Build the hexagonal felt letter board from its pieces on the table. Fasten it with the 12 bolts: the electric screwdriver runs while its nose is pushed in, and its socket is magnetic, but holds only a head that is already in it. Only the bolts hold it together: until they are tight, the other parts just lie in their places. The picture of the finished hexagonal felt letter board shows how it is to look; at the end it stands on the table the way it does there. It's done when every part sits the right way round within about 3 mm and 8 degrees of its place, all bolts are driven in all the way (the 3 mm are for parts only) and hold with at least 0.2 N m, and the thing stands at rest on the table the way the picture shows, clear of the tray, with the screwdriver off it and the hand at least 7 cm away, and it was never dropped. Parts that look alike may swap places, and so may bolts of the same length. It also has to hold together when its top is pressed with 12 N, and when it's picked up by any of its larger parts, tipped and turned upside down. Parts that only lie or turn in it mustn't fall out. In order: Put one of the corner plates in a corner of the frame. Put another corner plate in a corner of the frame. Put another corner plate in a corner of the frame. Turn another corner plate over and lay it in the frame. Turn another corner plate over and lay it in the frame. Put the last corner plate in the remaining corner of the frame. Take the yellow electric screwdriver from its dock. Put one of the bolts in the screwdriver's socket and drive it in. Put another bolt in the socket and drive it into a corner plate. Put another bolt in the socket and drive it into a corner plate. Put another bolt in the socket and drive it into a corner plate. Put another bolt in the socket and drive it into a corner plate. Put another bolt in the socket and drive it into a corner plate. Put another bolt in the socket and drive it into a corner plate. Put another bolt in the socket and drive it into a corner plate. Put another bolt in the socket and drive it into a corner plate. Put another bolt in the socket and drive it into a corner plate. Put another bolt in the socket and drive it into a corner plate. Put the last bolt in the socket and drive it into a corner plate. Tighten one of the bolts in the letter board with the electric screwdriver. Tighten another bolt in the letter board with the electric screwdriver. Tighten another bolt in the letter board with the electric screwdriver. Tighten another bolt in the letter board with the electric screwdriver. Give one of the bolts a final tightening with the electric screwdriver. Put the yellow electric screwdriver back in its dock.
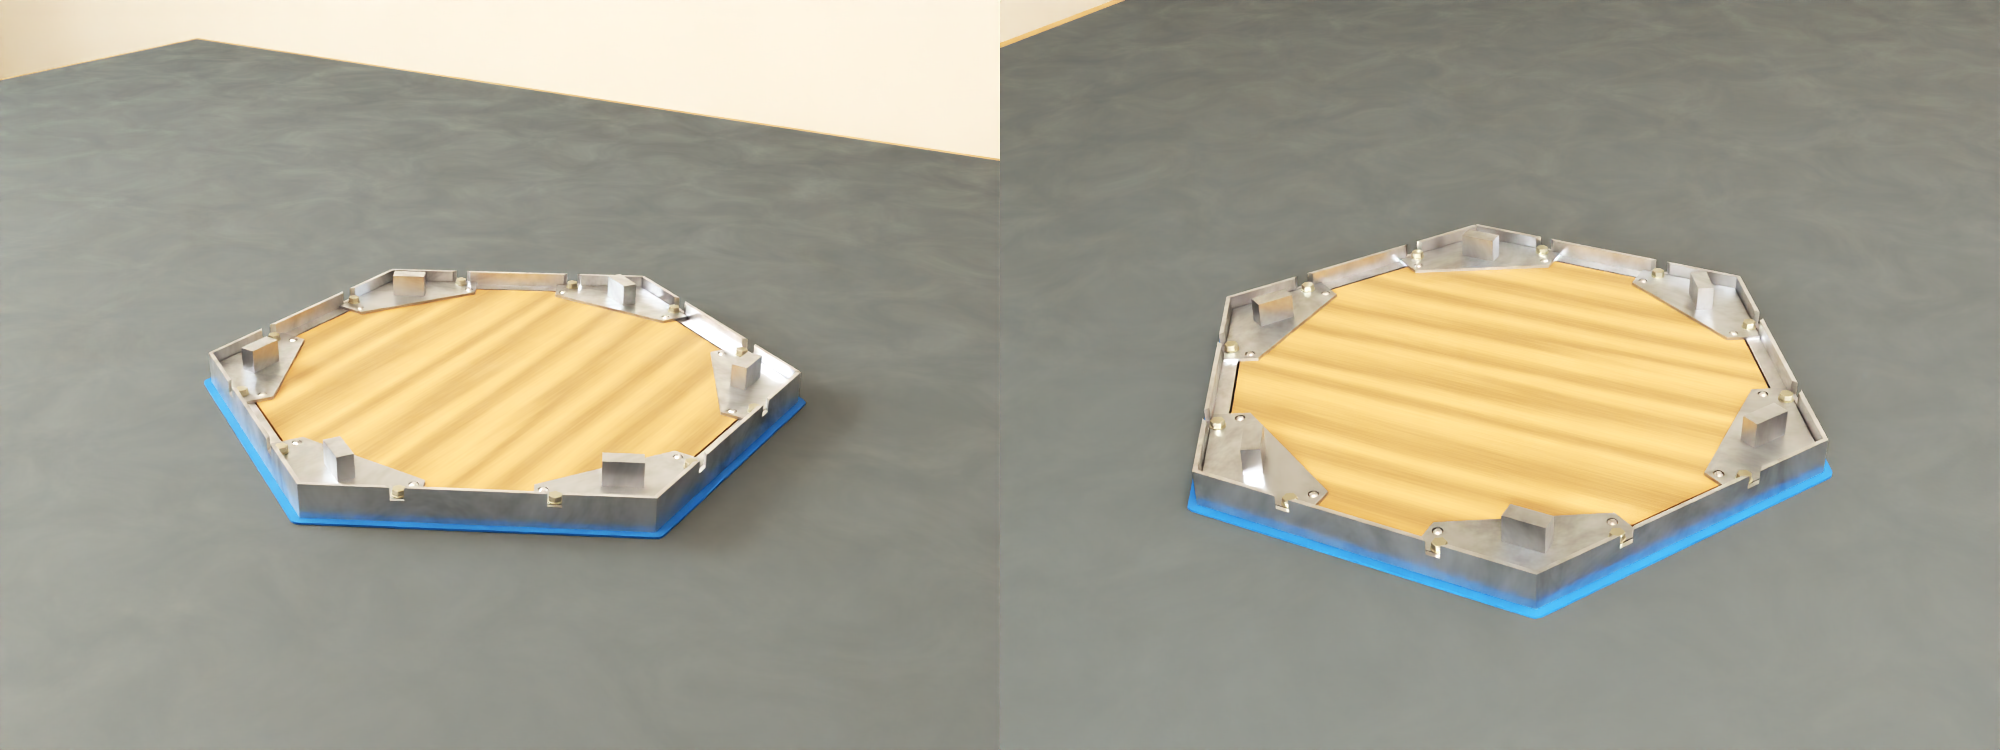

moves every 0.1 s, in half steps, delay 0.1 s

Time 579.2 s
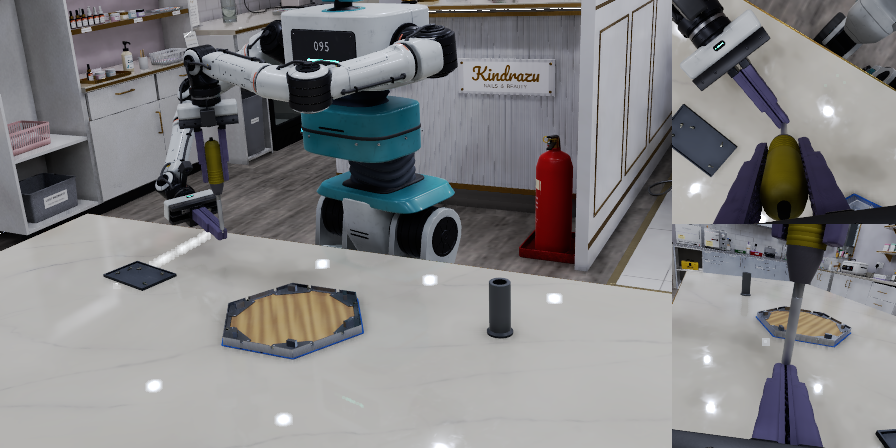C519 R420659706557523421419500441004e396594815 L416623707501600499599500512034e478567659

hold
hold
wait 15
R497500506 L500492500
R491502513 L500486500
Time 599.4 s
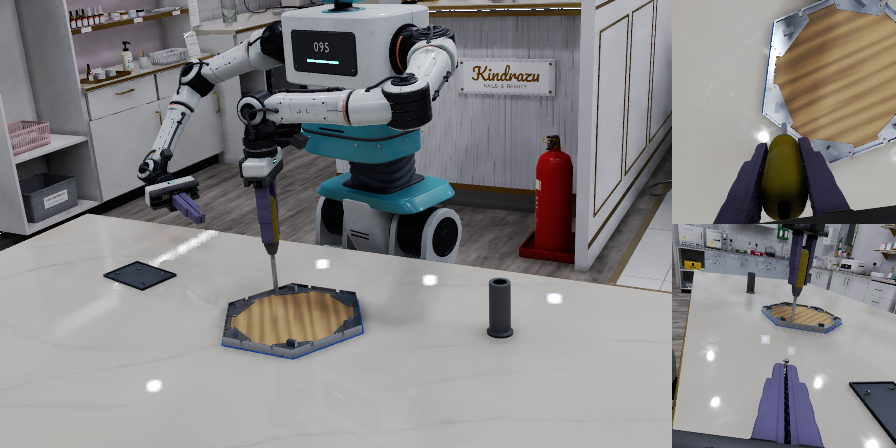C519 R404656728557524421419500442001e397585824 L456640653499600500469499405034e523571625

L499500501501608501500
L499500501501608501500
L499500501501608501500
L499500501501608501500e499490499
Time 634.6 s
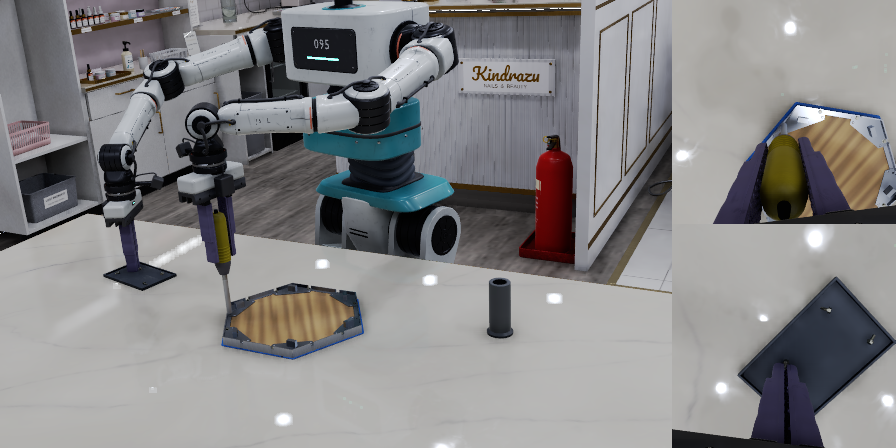C519 R364673700500600501492501400002e385575766 L426640626502600499565500576034e505574634

R501480499497504497500 L499508501501494501500
R504466498487510491500 L500508503501492501500
R511460502479516484500 L499508501501490501500
R525462512473522476500 L499508501501490501500
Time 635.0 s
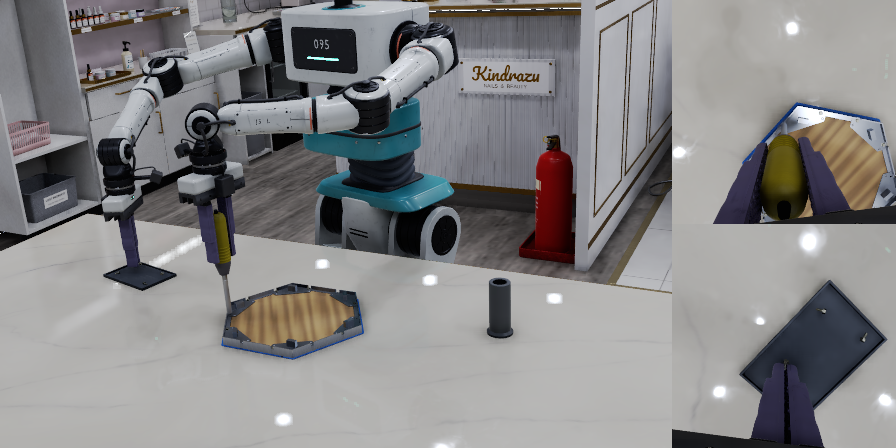C519 R365669700502600497488497401001e384573770 L426640626502600499562499579034e505574634

R535468518470526470500 L499508501501488501500
R541478527470526467500 L500508503500488503500
R542486528472526466500 L500508503500490503500
R542492528472526463500 L499508501501490501500
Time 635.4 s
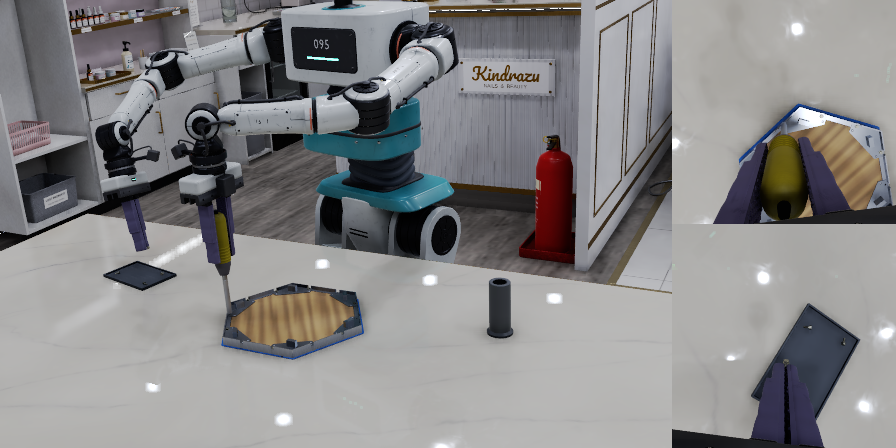C519 R372662704519595474468481407001e383573789 L427640626502600499555500584034e505574634

R541492527472524463500 L499510501501488501500
R538492527474522463500 L499510501501488501500
R539492528476520461500 L499508501501490501500e501498499
R539492528476520459500 L499508501501490501500
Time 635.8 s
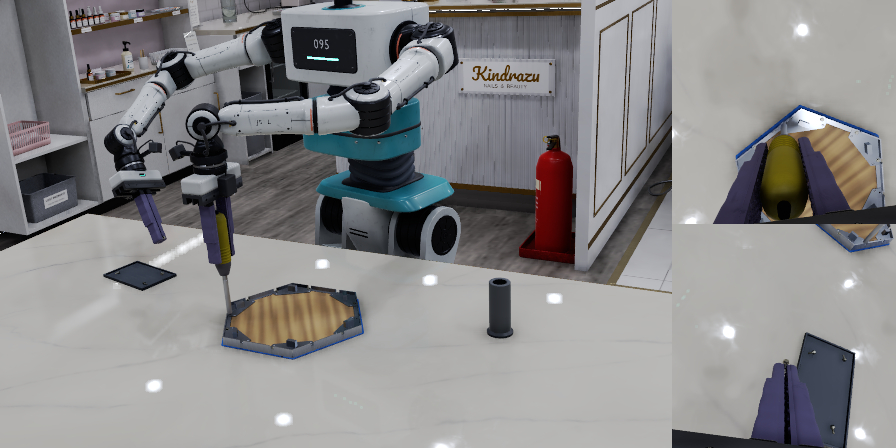C519 R382661711536579450445474420001e386576807 L427640625502600499548500588034e505575634

R537490531477518457500 L499508501501488501500
R537488534478516456500 L499508501501488501500
R540488534480514454500 L499508501501490501500
R544488535480512454500 L500508503501490501500
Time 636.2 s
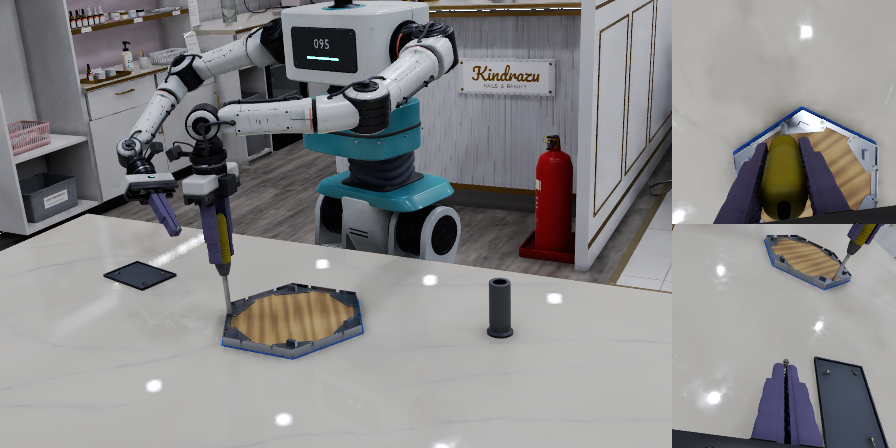C519 R391659717549555432428482433001e392580817 L427640625502600499541500591034e505574634

R543488536481510458500 L500508503501488501500
R537490534484508464500 L500508503501488501500
R528492529489506474500 L500508503501490501500
R521494522494502486500 L499508501501490501500
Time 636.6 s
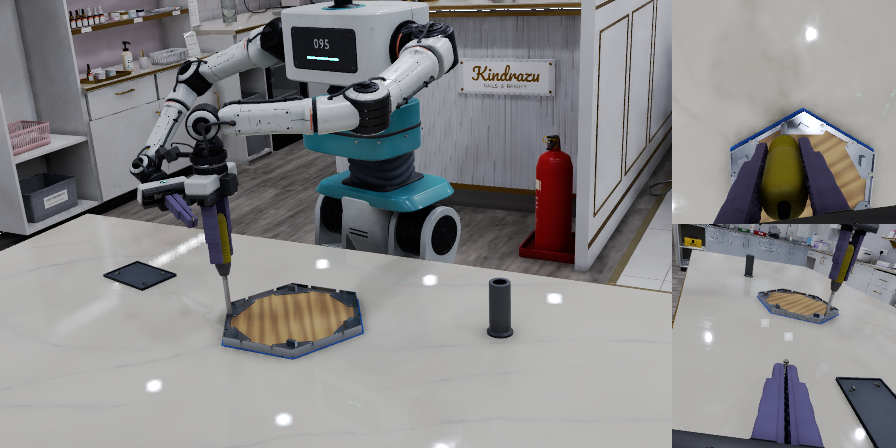C519 R401657725556529422419497441001e396584821 L427640625502600499533500594034e505574634

R513498515 L500506500501490501500
L499500501501492501500
L499498501501494501500
R500500500
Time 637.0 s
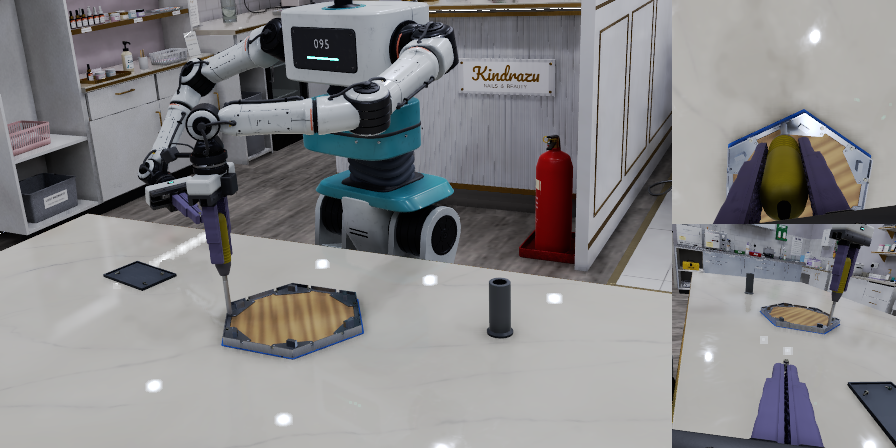C519 R404656728556523421418500442001e397584823 L427640625502600499526500597034e505574634

hold
hold
hold
hold
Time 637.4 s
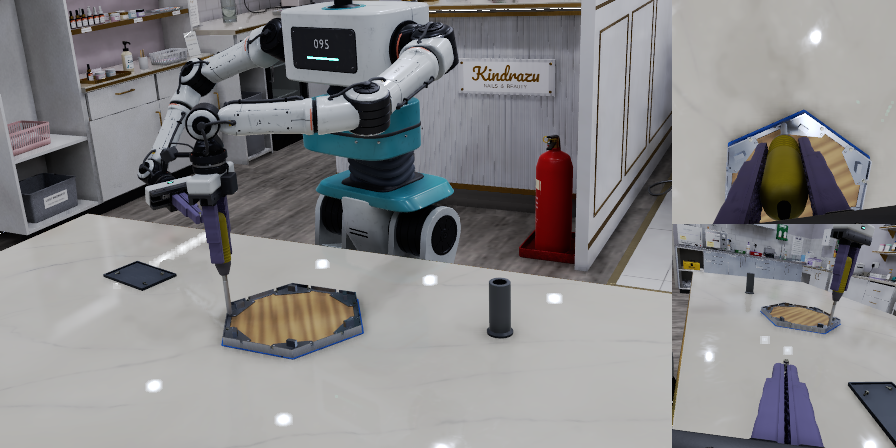C519 R404656728557523421419500442001e397584823 L427640625502600499525500597034e505574634

L499506501
L500516500
L499516501
L499508501
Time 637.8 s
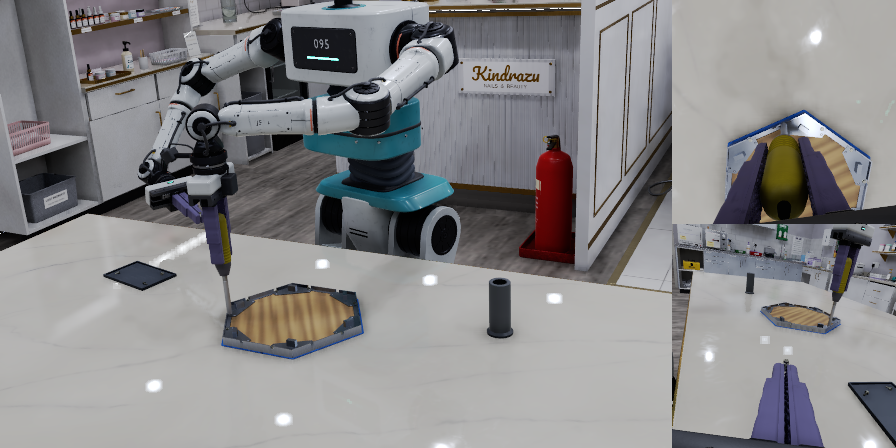C519 R404656728557523421419500442001e397584823 L427641625502600499525500597034e505575634

L499504501
hold
L499502501
L499498501
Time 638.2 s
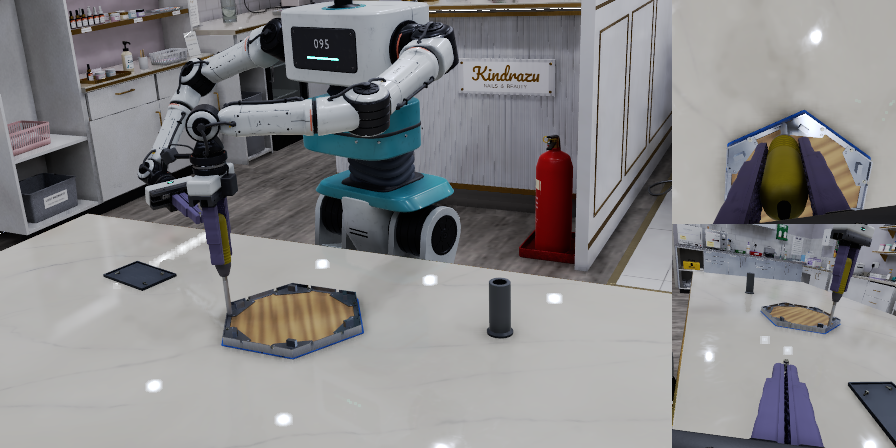C519 R404656728556523421419500442001e397584823 L427641625502600499525500597034e505575634

L499498501
hold
hold
L499500501
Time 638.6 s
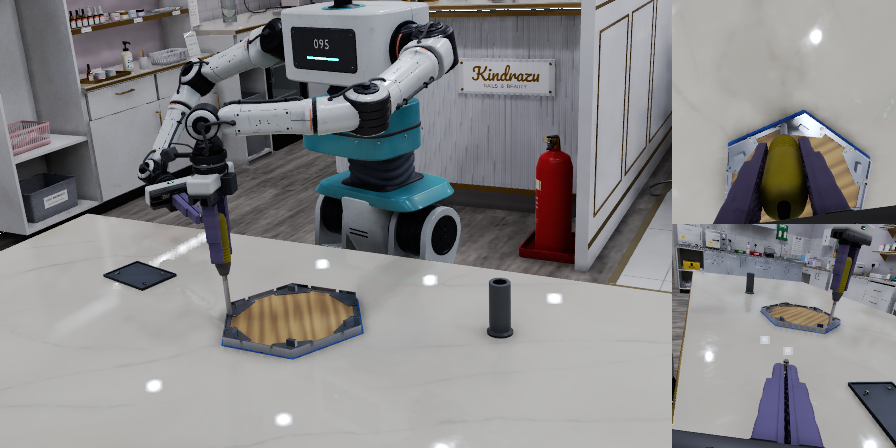C519 R404656728557523421419500442001e397584823 L427640625502600499525500597034e505574634

hold
hold
L500510500
L500520500
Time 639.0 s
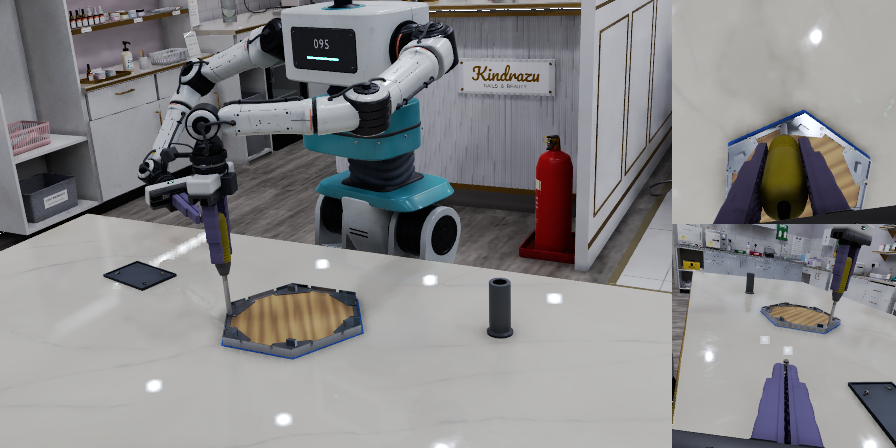C519 R404656728557523421419500442001e397584823 L427640625502600499525500597034e505574634

L500510500
L499494501
L499494501
hold
